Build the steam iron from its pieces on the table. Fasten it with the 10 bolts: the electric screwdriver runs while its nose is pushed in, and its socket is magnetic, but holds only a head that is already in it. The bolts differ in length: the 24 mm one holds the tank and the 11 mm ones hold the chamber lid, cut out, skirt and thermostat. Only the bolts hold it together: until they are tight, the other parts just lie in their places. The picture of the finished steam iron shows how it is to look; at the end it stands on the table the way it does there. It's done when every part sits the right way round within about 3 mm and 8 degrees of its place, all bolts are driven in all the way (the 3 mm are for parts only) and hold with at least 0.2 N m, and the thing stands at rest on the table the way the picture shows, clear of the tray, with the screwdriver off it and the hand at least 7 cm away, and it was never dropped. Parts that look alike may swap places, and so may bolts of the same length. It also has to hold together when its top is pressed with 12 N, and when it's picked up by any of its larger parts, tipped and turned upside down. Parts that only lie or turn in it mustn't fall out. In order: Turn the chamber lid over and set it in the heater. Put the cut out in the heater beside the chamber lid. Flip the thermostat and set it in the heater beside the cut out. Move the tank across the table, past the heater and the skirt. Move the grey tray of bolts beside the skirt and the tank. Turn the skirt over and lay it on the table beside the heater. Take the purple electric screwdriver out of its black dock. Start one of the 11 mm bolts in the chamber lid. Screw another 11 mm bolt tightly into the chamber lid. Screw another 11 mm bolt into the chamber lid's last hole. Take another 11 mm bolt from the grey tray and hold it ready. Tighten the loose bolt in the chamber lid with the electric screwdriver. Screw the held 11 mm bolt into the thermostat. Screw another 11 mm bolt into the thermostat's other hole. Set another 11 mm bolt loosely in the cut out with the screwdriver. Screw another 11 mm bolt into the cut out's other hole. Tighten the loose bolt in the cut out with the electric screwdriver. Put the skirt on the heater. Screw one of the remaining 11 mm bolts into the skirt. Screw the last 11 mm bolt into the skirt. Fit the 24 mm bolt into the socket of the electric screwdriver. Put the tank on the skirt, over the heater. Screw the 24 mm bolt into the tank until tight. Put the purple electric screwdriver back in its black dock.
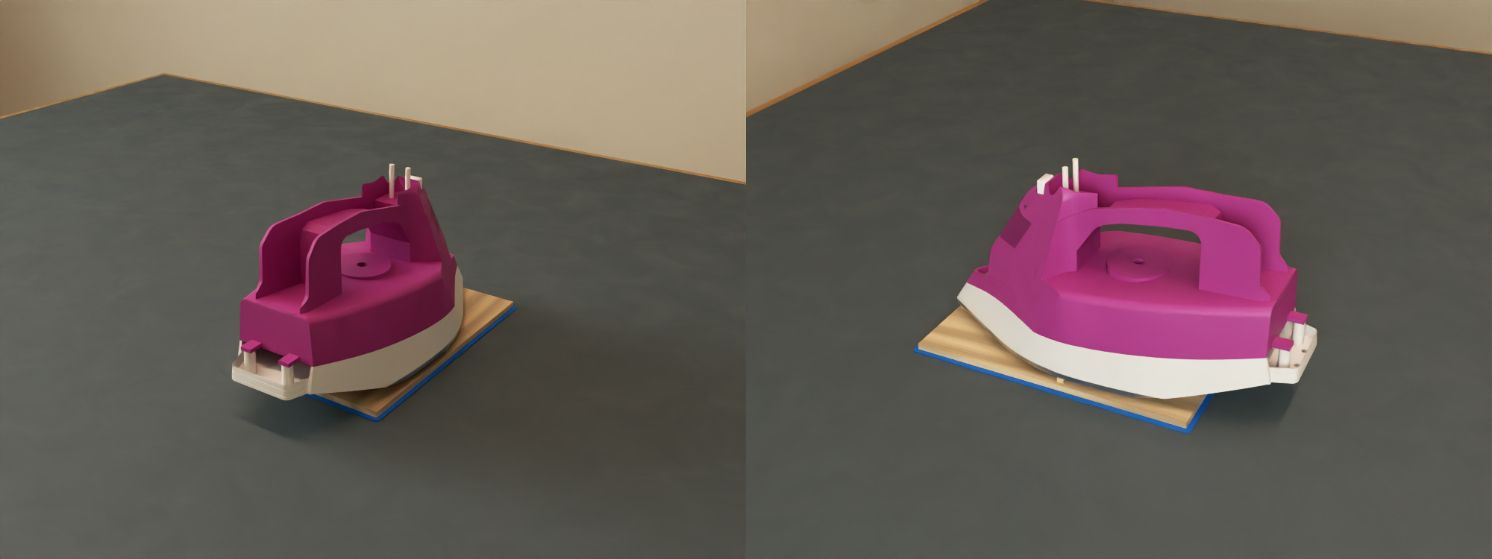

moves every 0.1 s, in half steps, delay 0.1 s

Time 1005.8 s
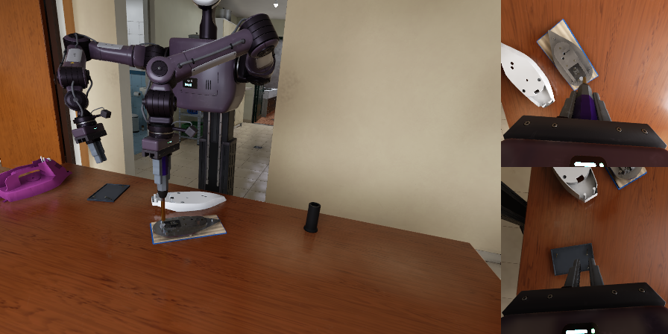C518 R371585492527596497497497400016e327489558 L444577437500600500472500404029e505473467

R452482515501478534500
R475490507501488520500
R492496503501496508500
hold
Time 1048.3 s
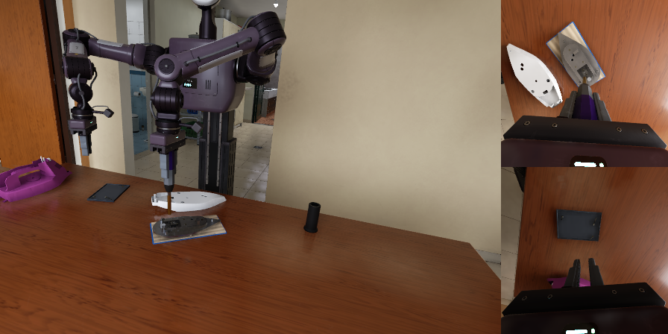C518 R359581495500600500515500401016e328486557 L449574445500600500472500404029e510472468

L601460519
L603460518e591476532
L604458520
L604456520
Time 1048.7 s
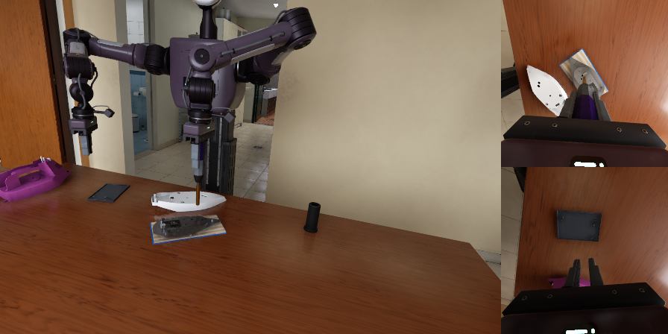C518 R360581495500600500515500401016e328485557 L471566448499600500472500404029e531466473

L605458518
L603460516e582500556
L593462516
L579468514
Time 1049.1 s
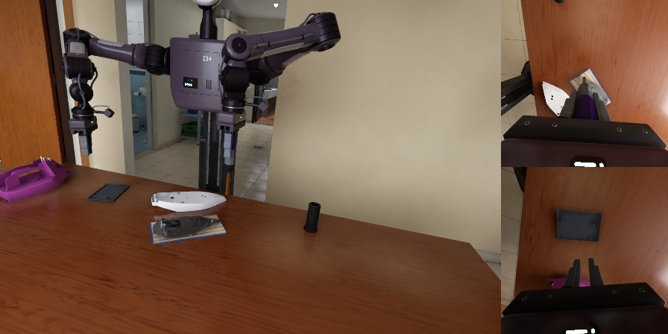C518 R360581495500600500515500401016e328486557 L493557452499600500472500404029e553465486

L558476510
L535484507
L517490504
hold
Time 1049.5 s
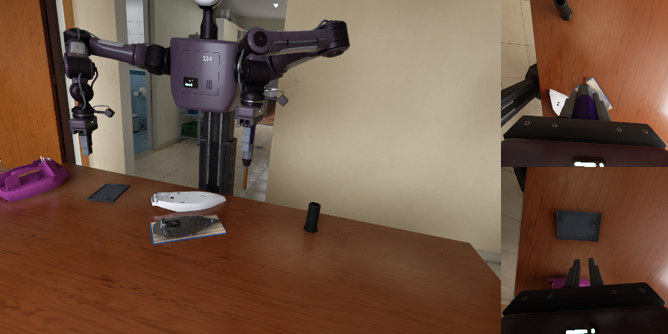C518 R360581495500600500515500401016e328486556 L503553454499600500472500404029e563468494

hold
hold
hold
L500498502
B500508500
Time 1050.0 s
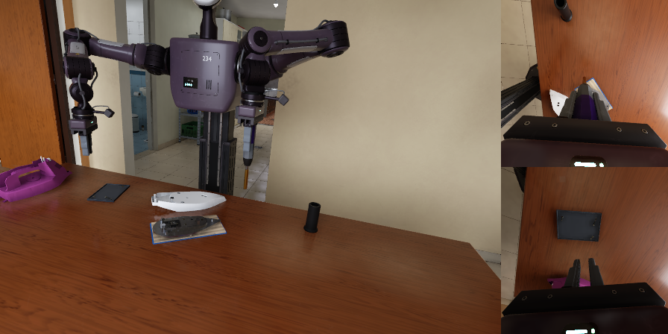C518 R360581495500600500515500401016e328486556 L504553454500600500472500404029e564468494

B500522500
B501535500
B501542500
B500542500
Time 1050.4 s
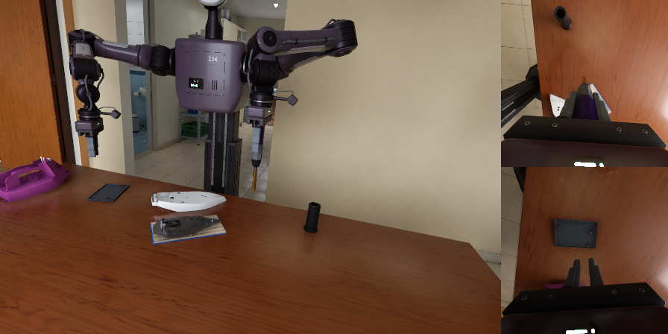C518 R369581492500600499515499401016e336485554 L513553451500600500472500404029e571468492

B500532500
B500516500
hold
hold
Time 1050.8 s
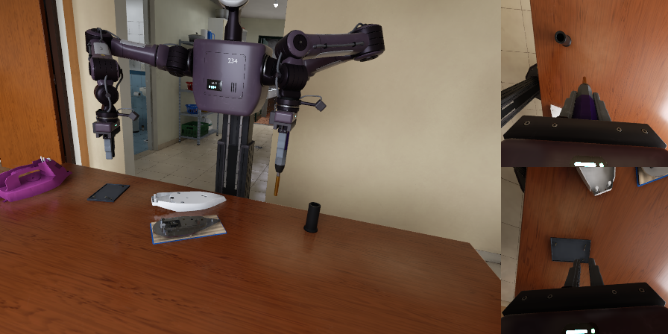C518 R383580488499600500516500401016e349486550 L527554447499600500472500404029e585468488

hold
hold
hold
hold
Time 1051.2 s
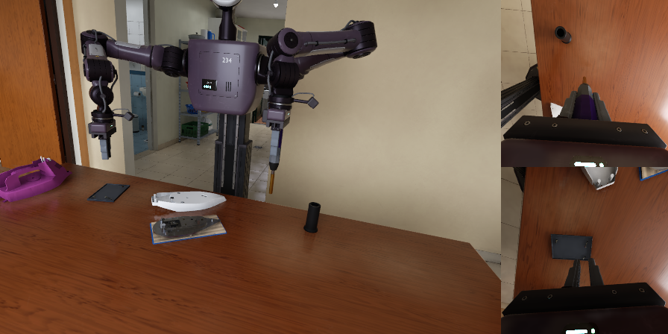C518 R380581489500600500515500401016e348486551 L523553448500600500472500404029e584468488

hold
hold
hold
hold
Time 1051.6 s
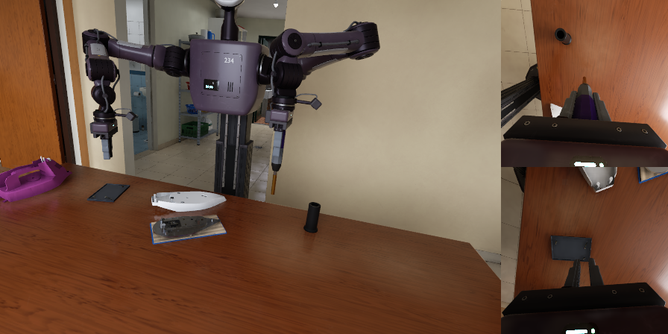C518 R381581489500600500515500401016e349485550 L525553448500600500472500404029e585468488

hold
hold
hold
hold
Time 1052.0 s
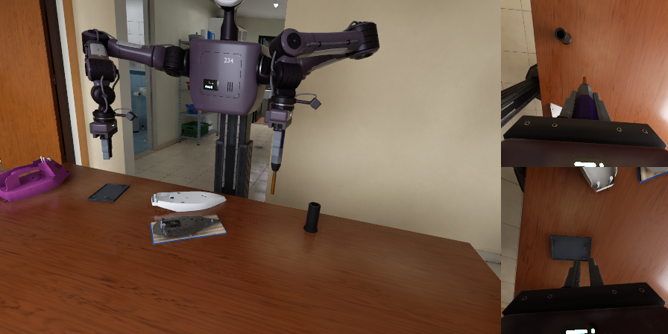C518 R381581489500600500515500401016e349486550 L524553448500600500472500404029e584468488

hold
hold
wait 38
R502482502
R504460501500500500524
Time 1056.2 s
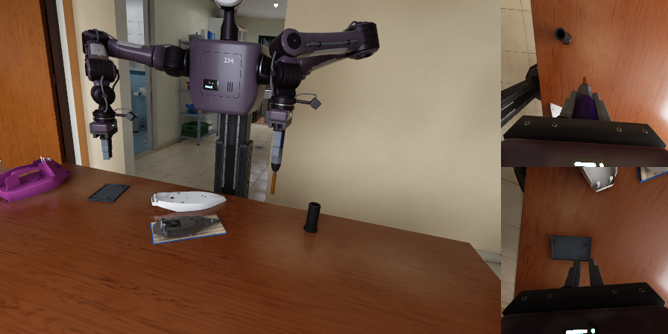C518 R381581489500600500515500401016e349486550 L524553448500600500472500404029e584468488

R531472502500496500500
R568504499500492500540
R590528496500490500540
R596534495500490500540
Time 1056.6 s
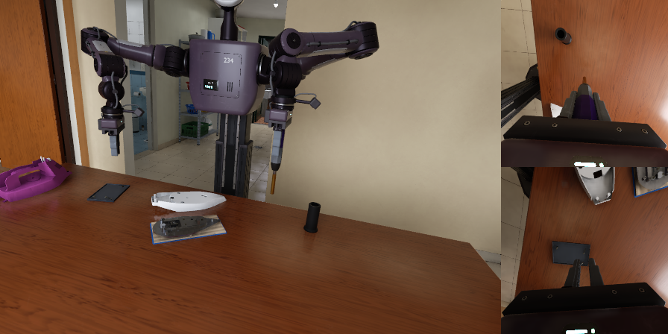C518 R390578488500600500519500402018e350484547 L524553448500600500472500404029e584468488

R596536497500490500540e533500413
R595538499500490500540
R595538499500490500537
R596538497500490498534
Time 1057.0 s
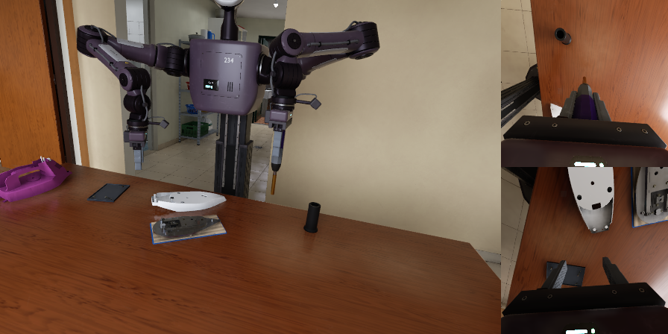C518 R411586487499600500527500404076e357484528 L525553447500600500472500404029e584468488

R596538497500490498500
R594540495498490498513
R590538496498492500500e571526430
R581534499500492500500 Le496500497
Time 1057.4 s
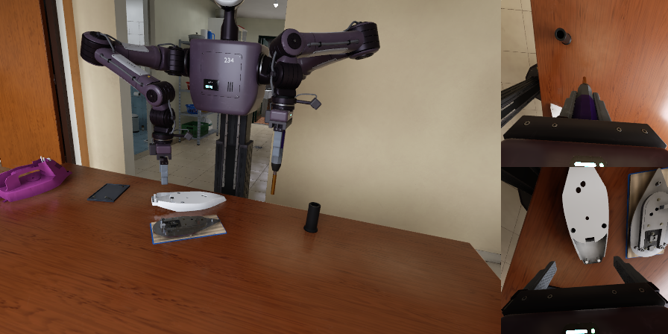C518 R433595486500600500534500406110e370490510 L525553447500600500472500404029e584468488

R557532500500494500500
R526530500
R503524504
hold
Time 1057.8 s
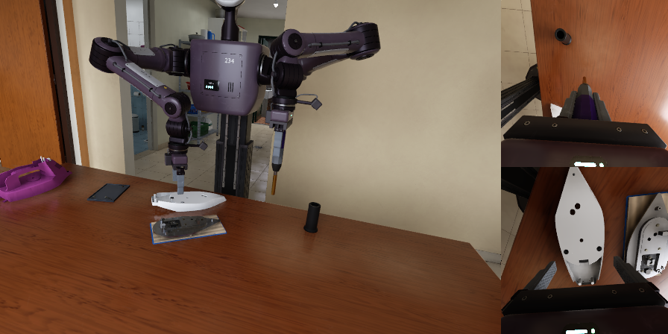C518 R443603485499600500537501407110e382495500 L525554447500600500472500404029e584468488

R498500502
hold
hold
hold
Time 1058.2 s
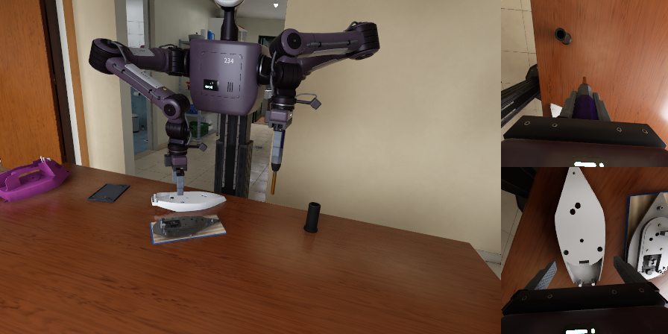C518 R443603485499600500537500407110e382496500 L525553448500600500472500404029e584468488

hold
hold
hold
hold
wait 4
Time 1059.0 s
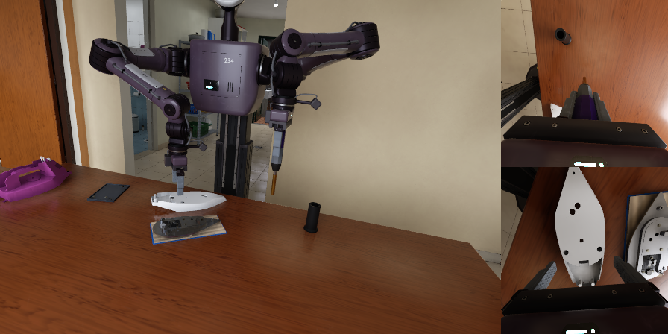C518 R443603485499600500537500407110e382496500 L525553447500600500472500404029e584468488

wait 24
R497510504500498498500
R495526507500496498500
R495532507500498498500
R499530504
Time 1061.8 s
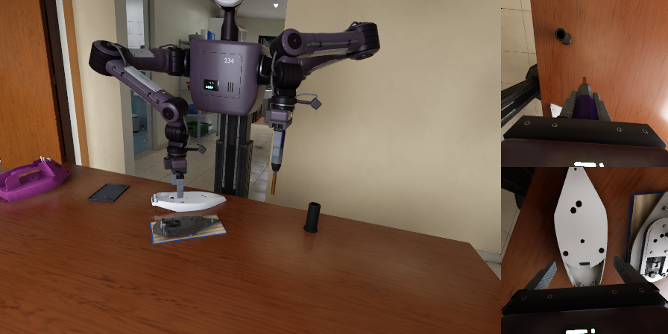C518 R443607486500600500538500408110e381497500 L525553448500600500472500404029e584469488

R498530502
R501530504
R501526504
R498522502
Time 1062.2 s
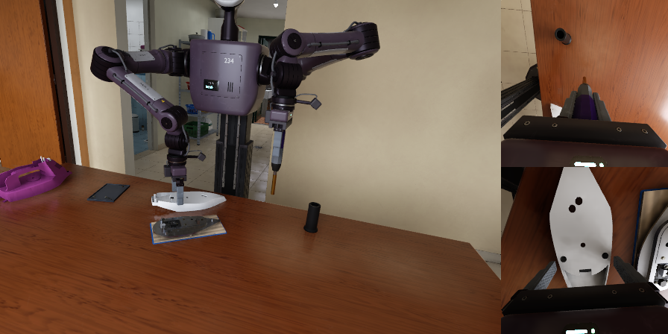C518 R443614486500600500538500408110e382502500 L525553447500600500472500404029e584469488

R498514502
R498504502
hold
R498498502500500500460
R498498502500500500460
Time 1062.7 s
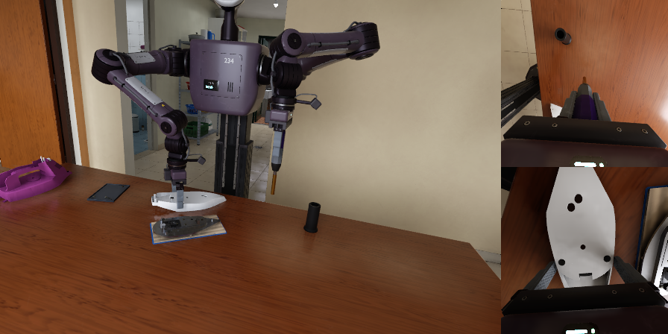C518 R443616486501600500538500408110e383504500 L525553447500600500472500404029e584469488

R498498502500500500460
R498498502500500500460
R498500502500500500490
R500500502500500500490
R500500502500500500490
hold
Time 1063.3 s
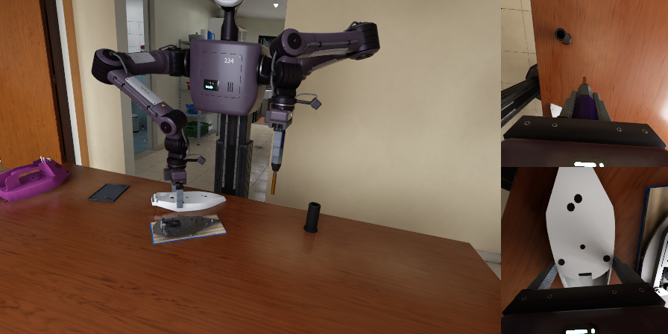C518 R442616486500600500538500408103e383504500 L525553448500600500472500404029e584468488

hold
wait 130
R498498502
R498486502
R498472502
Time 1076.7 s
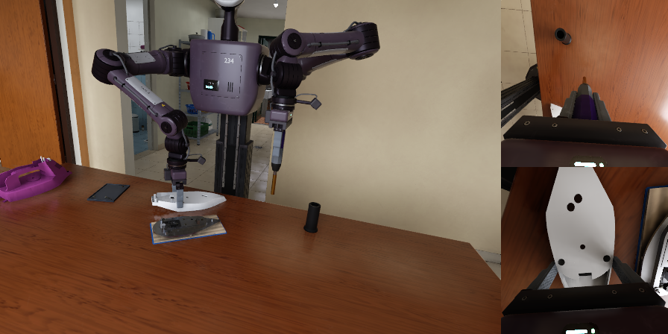C518 R443616486500600500538500408102e383504500 L525553447500600500472500404029e584469488

R500468502
R498474502
R490480487
R484484470
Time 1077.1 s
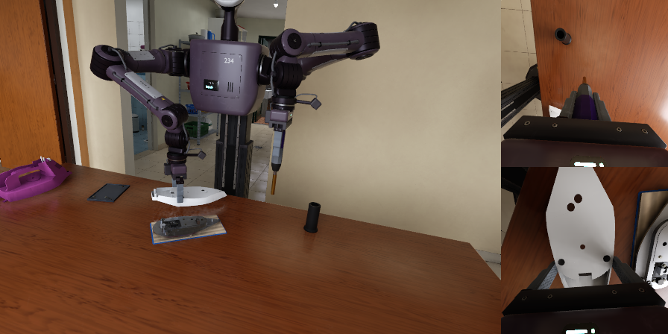C518 R442611486500600500538500408103e382500500 L525553448500600500472500404029e584469488

R473484449
R467480436
R465480432498500500500
R468482440
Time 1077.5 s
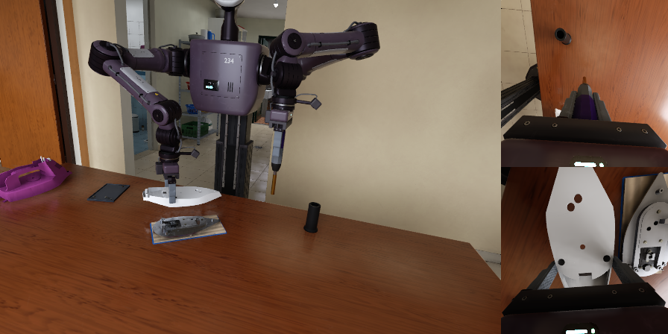C518 R437607475500600500538500408102e380497501 L525553447500600500472500404029e584468488

R475486453
R484488470
R490494487
hold
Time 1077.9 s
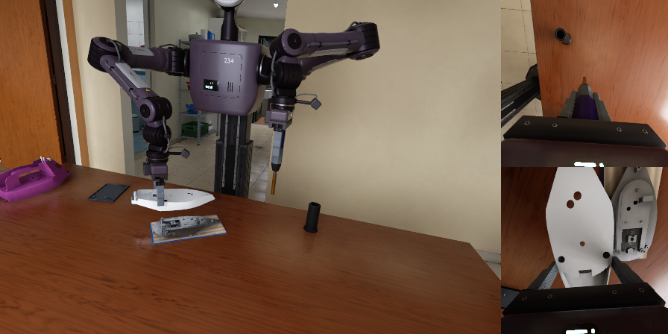C518 R432604464500600500538500408101e381495501 L525553447500600500472500404029e584469488

R498498502
hold
hold
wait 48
R504500487
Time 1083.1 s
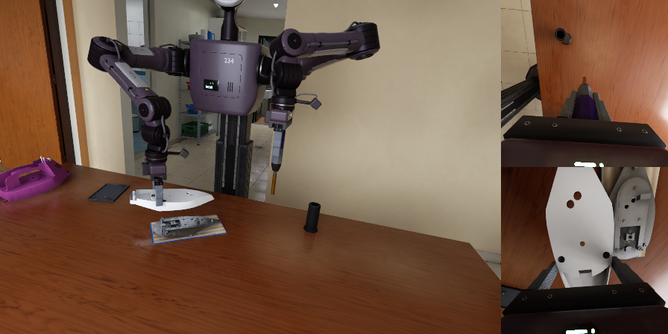C518 R432604464500600500538500408101e381494501 L525553447500600500472500404029e584469488

R512502466
R519502449500502498500
R522502439497502496500
R523502434
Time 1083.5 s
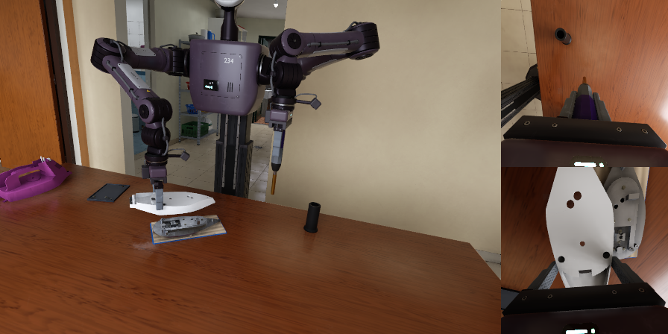C518 R434605457500600500538500407101e385496498 L525553448500600500472500404029e584469488

R524502436
R519506445498500498500
R514510458
R509514477
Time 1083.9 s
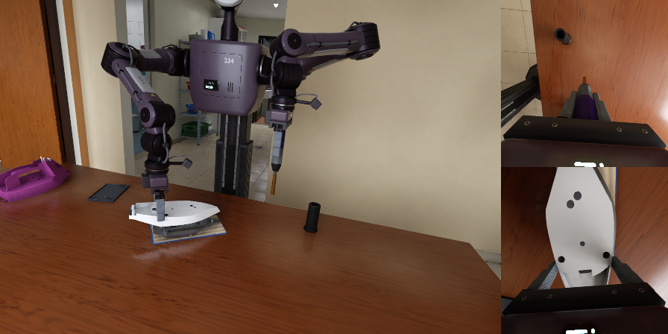C518 R439606443502600499538498407101e396498493 L525553447500600500472500404029e584469488

R503516494
R498514502
R496508503
R498508502
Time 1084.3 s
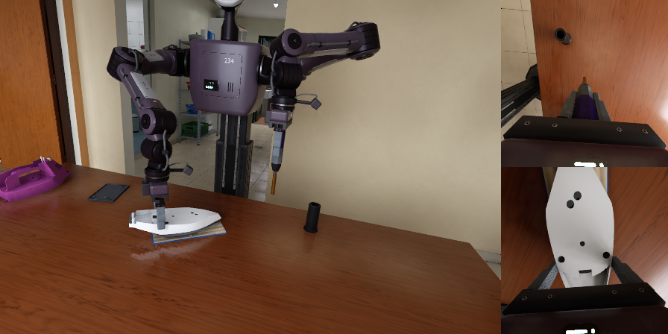C518 R440610439502600498538498407101e400501492 L525553447500600500472500404029e584468488

R498508502
R499504504
hold
hold
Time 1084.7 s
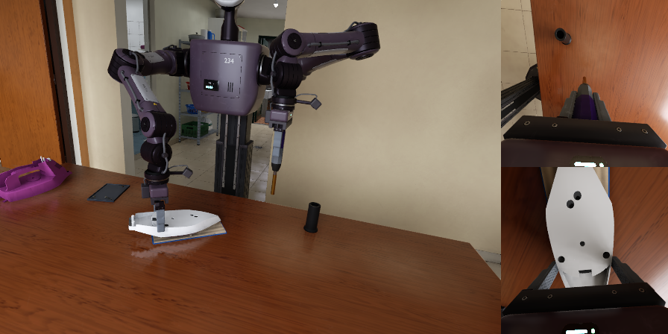C518 R440611439502600499538498407101e401502492 L525553447500600500472500404029e584468488

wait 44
R498498502498500500514
hold
hold
R498500502500500500500
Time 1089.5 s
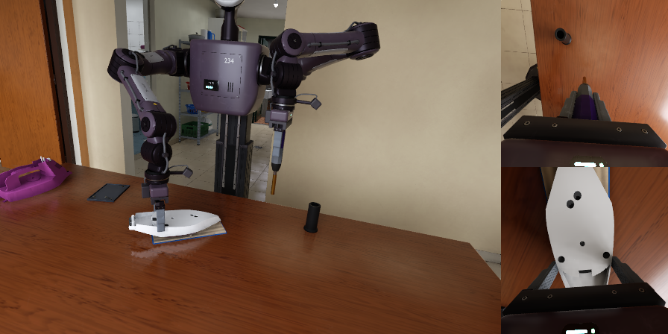C518 R440611439502600498537497407104e400502492 L525553448500600500472500404029e584468488

hold
hold
R501488504
R499474504
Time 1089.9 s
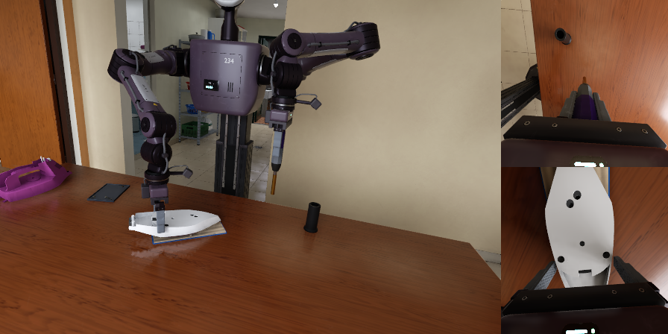C518 R440612439502600498537498407110e401502492 L525553447500600500472500404029e584468488

R499458504
R499444504
R501442504
R498452502
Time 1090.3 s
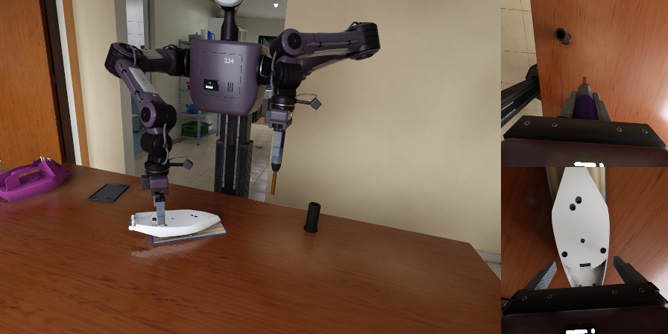C518 R440603439502600498537497407110e398497492 L525553447500600500472500404029e584468488

R498470502
hold
hold
hold
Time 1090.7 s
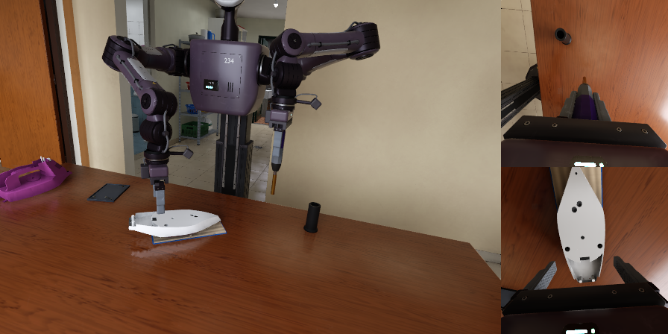C518 R440597439502600498537497407110e397493493 L525553448500600500472500404029e584469488

hold
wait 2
B500495500
B500482500
B500466500
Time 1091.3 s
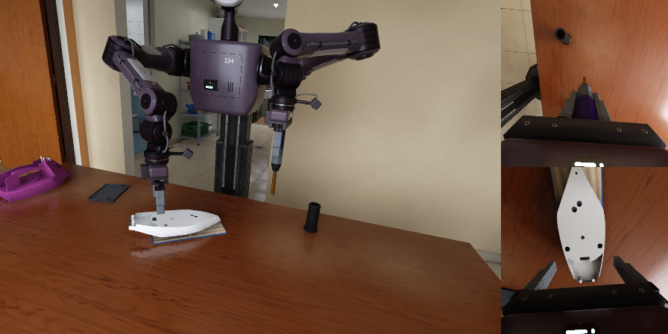C518 R440597439501600498537498407110e396493493 L524554448499600500472500404029e584468489

R489498506 B499456500
B499456500
B499465500
B500482500
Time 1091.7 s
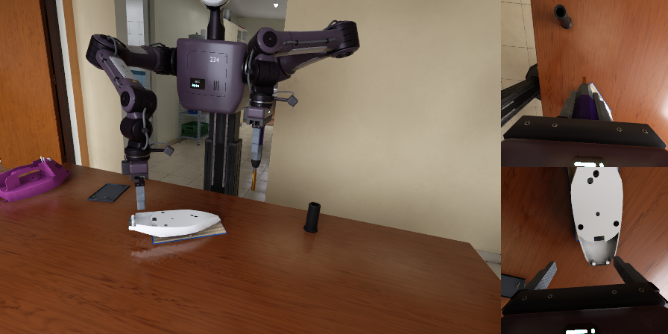C518 R422597444502600498537497407110e379493498 L507553453500600500472500404029e567468493

hold
hold
hold
hold
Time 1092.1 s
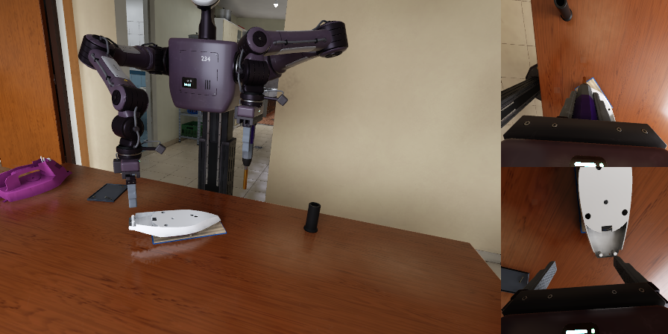C518 R420597445502600498538498407110e376493499 L504554453499600500472500404029e564469495

hold
hold
hold
hold
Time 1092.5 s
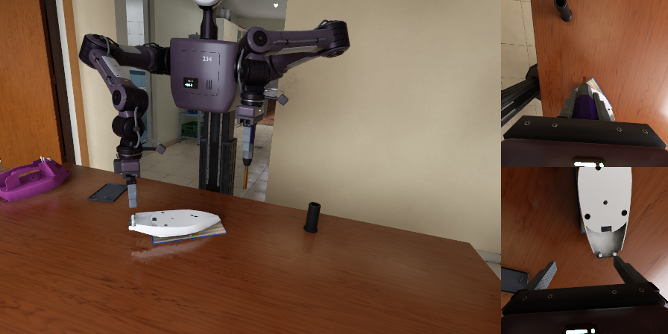C518 R419597446502600498537497407110e375493499 L503553454500600500472500404029e563468494

hold
hold
hold
hold
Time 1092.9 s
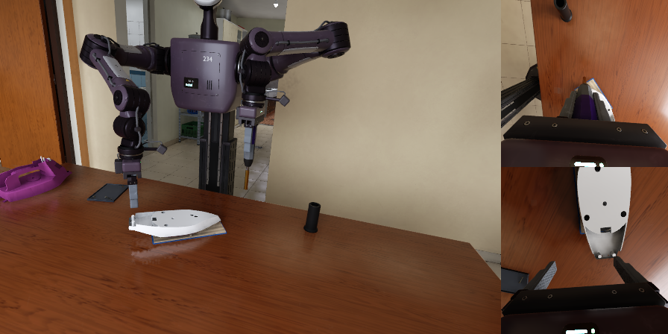C518 R420597445502600498538498407110e376493499 L504554453499600500472500404029e564469495

hold
hold
hold
hold
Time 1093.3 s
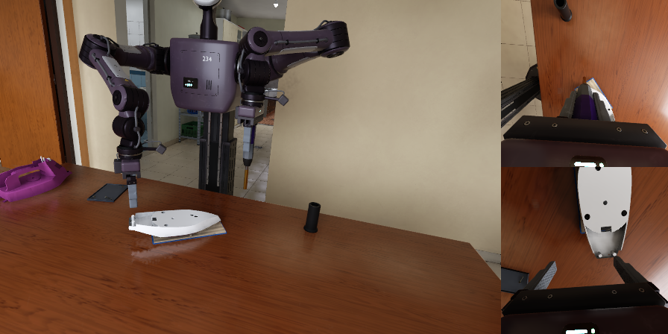C518 R419597445502600498538498407110e376493499 L504553454500600500472500404029e563468494

hold
hold
hold
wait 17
R497484506500504500500
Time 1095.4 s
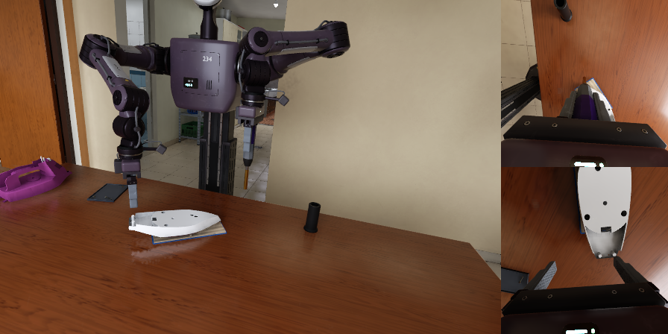C518 R419597445502600498538498407110e376493499 L504553454500600500472500404029e563468494

R492468513500510500473
R478478535500530500500
R462502564500554500465
R452516579500568500500
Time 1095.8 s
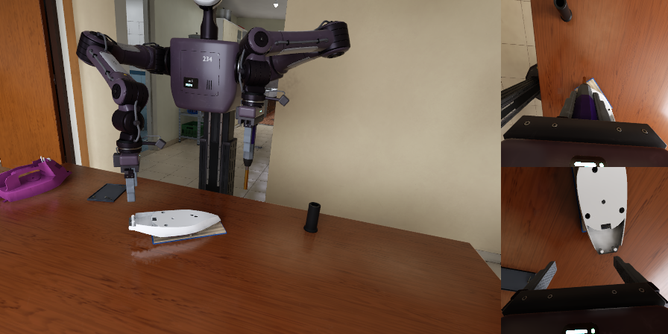C518 R417593449501600498527498404110e371491501 L504553454500600500472500404029e563468494

R451520583500572500460
R451520583502574500460
R453518583502574500472
R453518583502574500500
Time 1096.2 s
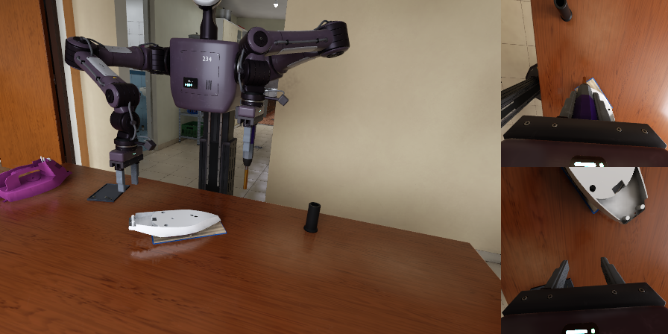C518 R407597466500600498474498404054e355496510 L503553454500600500472500404029e563469494

R453520583502574500477
R453520583500574500500
R451520583500574500500
R451518583502574500500e456510566
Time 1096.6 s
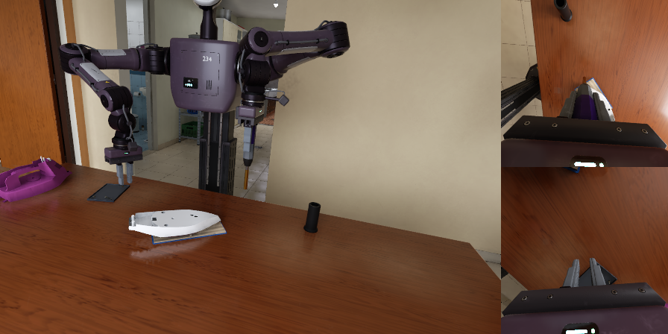C518 R396601484499600498426498433018e342501524 L504553454500600500472500404029e564469495

R452518581502574500500
R454520581500574500500
R455522583500572500500
R460526574500564498500
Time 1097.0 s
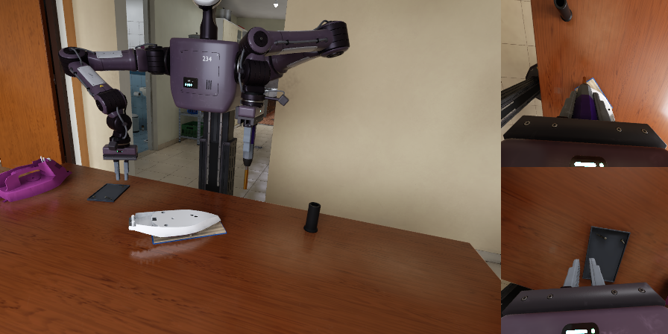C518 R386606502499600499401499483018e332504540 L504553454500600500472500404029e563468494

R468532559502552498500
R480534535502530500500
R492532513500510502500
R500520502
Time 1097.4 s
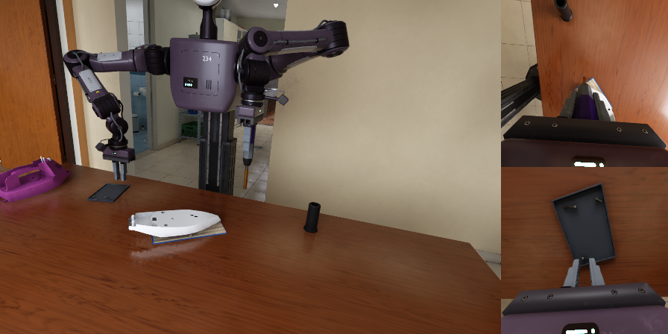C518 R379612514500600500402500522018e328506554 L503553454500600500472500404029e563468494

hold
hold
hold
hold
